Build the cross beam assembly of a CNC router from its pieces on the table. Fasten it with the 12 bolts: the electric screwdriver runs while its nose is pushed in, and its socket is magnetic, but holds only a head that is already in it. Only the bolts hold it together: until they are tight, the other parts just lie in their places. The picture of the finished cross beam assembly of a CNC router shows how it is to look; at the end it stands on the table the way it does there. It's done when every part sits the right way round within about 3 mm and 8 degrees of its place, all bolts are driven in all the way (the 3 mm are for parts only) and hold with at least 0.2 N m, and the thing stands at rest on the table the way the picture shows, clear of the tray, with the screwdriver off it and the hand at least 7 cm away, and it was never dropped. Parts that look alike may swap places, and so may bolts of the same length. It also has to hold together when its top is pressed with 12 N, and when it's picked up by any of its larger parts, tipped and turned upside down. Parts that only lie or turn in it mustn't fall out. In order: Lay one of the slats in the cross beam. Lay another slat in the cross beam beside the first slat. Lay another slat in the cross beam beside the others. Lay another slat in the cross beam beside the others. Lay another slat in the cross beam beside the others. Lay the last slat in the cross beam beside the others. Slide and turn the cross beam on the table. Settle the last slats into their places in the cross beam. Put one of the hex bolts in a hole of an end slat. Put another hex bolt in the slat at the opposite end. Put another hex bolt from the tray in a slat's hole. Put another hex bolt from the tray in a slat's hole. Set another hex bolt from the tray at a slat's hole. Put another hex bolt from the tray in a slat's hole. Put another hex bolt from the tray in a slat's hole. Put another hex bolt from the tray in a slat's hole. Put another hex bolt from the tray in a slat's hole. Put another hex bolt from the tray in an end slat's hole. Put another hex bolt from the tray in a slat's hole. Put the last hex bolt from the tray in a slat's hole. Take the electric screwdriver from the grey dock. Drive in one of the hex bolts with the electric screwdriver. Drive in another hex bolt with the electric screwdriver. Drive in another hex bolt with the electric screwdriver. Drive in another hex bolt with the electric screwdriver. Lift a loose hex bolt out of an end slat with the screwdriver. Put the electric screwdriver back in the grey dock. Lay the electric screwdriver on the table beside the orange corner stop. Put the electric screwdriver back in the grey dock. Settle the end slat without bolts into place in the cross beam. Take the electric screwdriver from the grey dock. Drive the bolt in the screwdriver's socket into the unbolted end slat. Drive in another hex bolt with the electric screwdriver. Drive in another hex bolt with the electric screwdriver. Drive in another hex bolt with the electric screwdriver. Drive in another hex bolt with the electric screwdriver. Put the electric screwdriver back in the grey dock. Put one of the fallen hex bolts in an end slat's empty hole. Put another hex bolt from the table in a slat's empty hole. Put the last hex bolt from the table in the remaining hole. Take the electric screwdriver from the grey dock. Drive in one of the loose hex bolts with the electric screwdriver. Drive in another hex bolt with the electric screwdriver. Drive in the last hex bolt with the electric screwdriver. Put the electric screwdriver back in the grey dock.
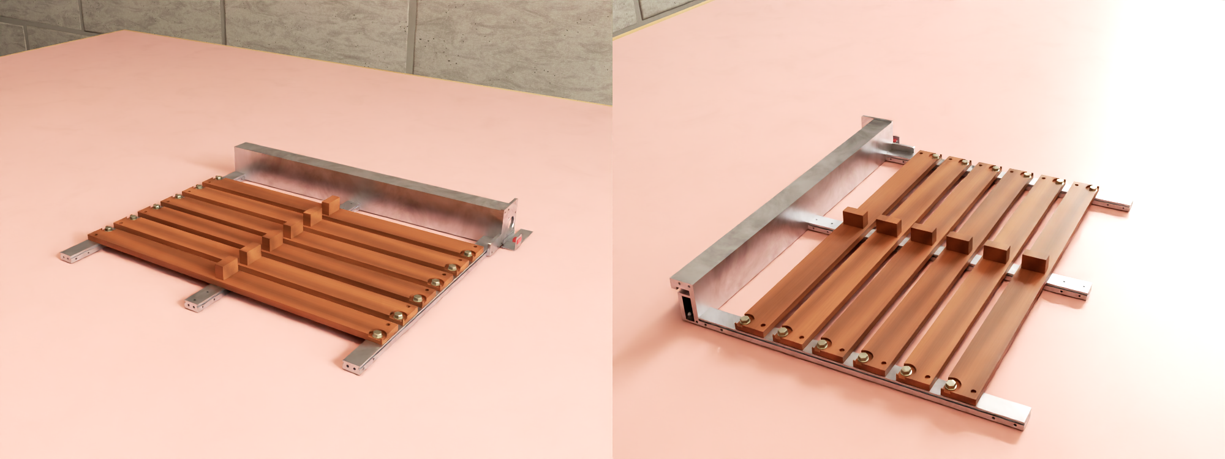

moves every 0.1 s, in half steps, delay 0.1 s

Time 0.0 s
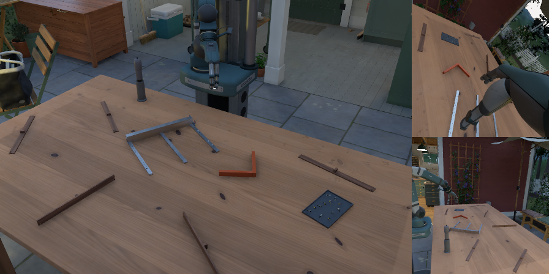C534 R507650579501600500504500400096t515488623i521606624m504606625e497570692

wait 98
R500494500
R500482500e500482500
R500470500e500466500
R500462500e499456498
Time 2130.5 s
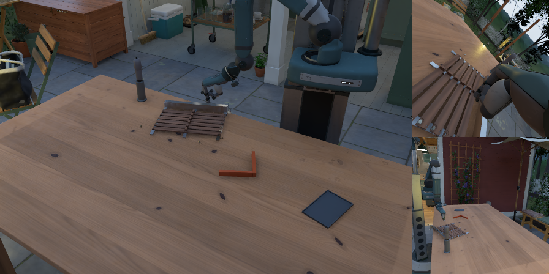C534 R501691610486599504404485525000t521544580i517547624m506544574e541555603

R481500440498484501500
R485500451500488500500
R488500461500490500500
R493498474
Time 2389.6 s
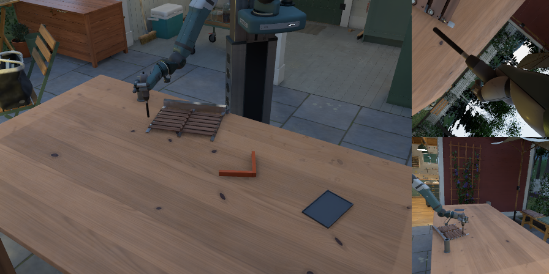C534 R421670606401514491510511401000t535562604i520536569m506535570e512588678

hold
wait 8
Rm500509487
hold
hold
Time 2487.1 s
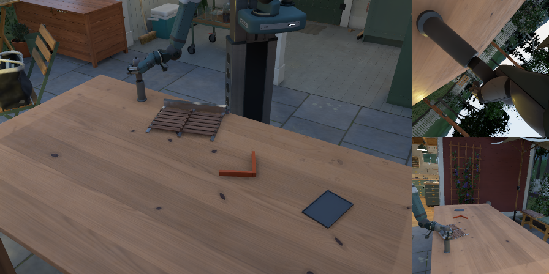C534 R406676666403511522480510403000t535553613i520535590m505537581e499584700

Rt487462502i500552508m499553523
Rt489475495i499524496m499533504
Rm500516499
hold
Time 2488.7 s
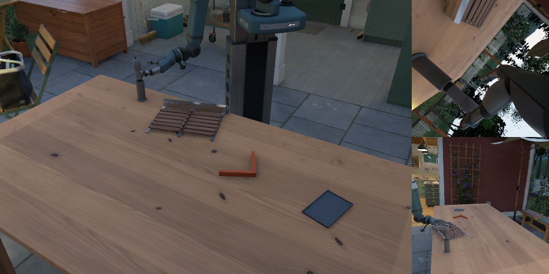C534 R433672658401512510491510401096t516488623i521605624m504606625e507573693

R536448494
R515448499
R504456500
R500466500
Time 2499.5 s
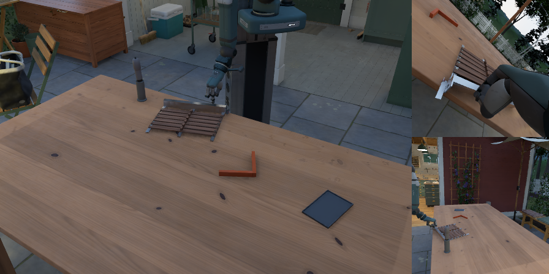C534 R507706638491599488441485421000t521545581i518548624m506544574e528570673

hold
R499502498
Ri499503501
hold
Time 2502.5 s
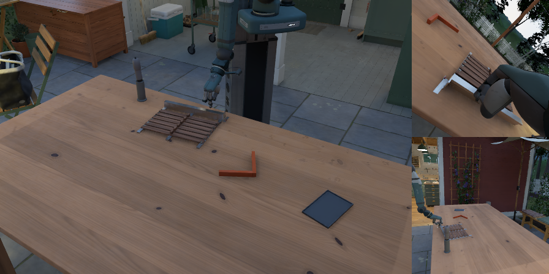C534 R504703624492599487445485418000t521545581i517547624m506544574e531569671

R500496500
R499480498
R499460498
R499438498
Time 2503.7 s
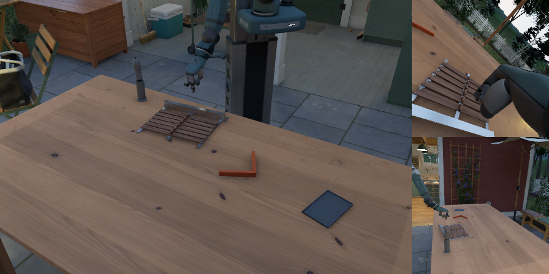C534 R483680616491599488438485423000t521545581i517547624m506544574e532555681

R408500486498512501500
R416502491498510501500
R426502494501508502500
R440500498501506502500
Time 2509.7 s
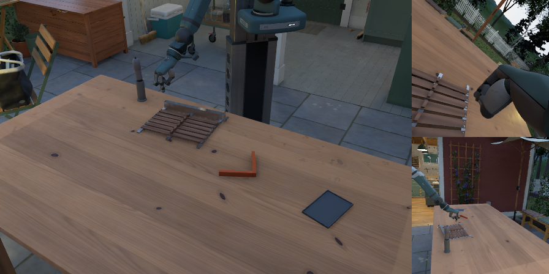C534 R456676611489599489430485430000t521545581i517547624m506544574e522564682

R577494458500486500500
R584498457500484500500
R585500459500484500500
R581500465500486500500
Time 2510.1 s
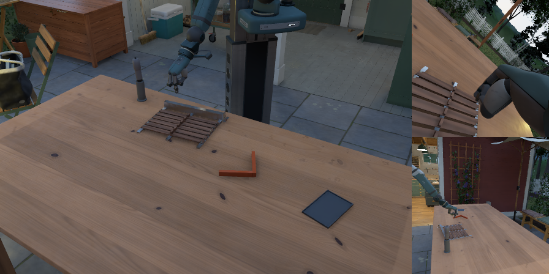C534 R471674603490599488438484423000t521545581i517547624m506544574e529560679

R573500472501488497500
R565500477501490497500
R553500480500490500500
R543500483500492500500
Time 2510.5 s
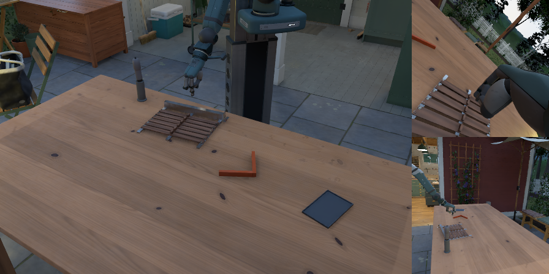C534 R488674596492599487446485417000t521545581i517547624m506544574e536558676

R536498487500494500500
R523498492500496500500
hold
hold
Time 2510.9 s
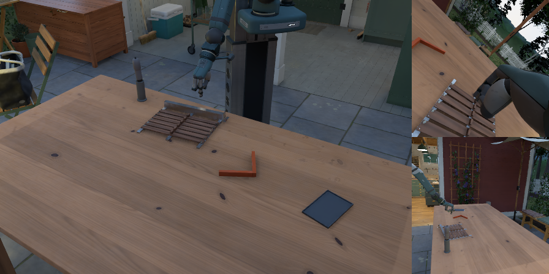C534 R494674594492599487450485415000t521545581i517547624m506544574e538557675

hold
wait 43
Rt500500501i500501501
Rt499498515i499515504m500501507
Rt497483536i500530505m498509530
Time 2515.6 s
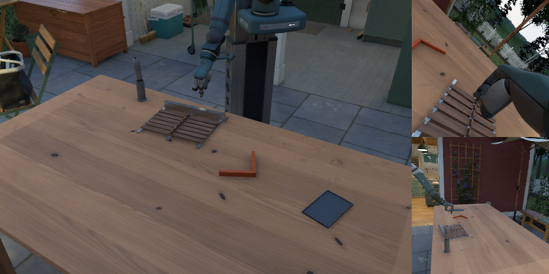C534 R495674594492599487450485415000t521545585i517552626m506544576e538557675

Rt495455541i501548501m498537547
Rt495450526i503537498m498553540
Rt497462507i504528495m500547519
Rt499481498
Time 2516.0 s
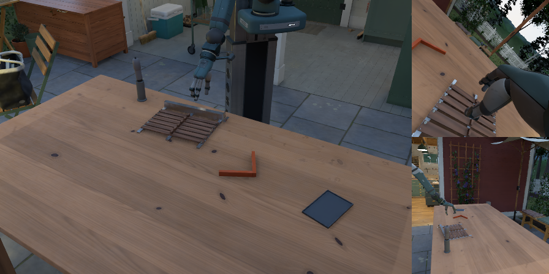C534 R495674594492599487450485415074t516501625i519595627m504585625e538557675

Rm500514499
Rt500496499
hold
Rm500502500
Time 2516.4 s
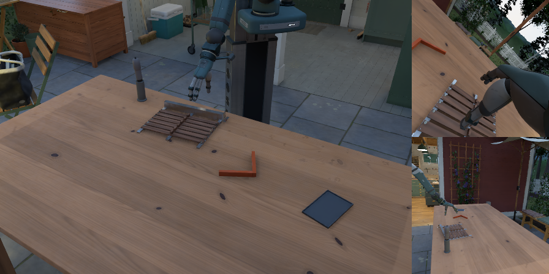C534 R495674594492599487450485415096t515488623i521606624m504605625e538557675

hold
hold
hold
hold
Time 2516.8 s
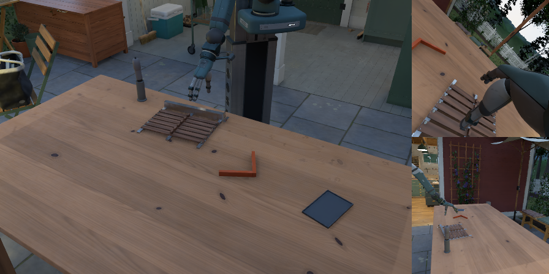C534 R495674594492599487450485415096t515488623i521606624m504607625e538557675

hold
hold
hold
hold
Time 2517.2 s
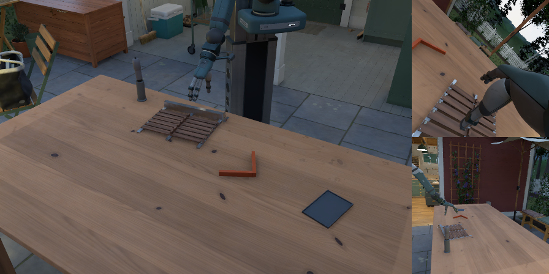C534 R495674594492599487450485415096t515488623i521606624m504607625e538557675

done
